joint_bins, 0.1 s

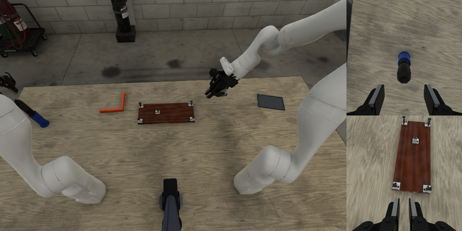R joints -30 28 -31 111 -27 52 115, 433 -207 191, -5 57 -82, 100 9 0, 13. L joints -29 27 24 81 -13 72 42, 426 672 266, 5 1 -100, 22 -98 0, 55. Camera -90 -4 813, 55 -3 -84, -5 -100 0

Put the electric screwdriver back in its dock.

done
